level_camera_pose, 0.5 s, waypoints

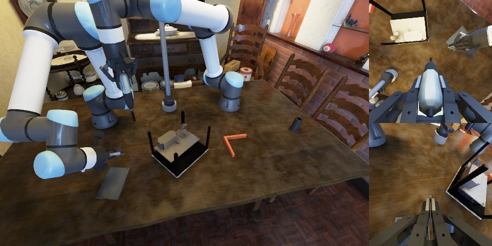R -290 573 462, 32 65 68, 94 -31 -14, 2. L -230 298 580, 1 100 1, -75 1 -66, 32. Camera 1446, 0 66 76, 100 0 0
R427643366532565568594469486002 L442574395501600501425501434032

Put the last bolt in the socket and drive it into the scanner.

R431639376550541576587476456000 L442576395500600501425501434023
